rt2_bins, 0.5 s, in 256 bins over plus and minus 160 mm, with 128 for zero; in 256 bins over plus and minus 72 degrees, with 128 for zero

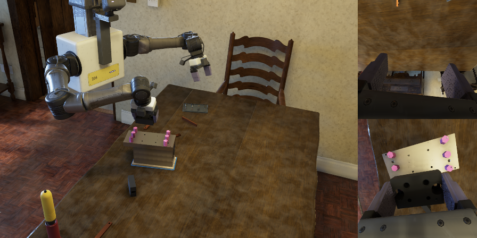R 576 -183 265, -17 33 -93, 89 46 0, 77. L 495 331 261, 41 0 -91, 0 100 0, 94. Base. Camera 1512 -1136 1046, -54 67 -51, 77 64 4

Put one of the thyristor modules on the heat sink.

0 129 138 83 128 128 135 84 128 128 128 128 128 128 0 128 128 128
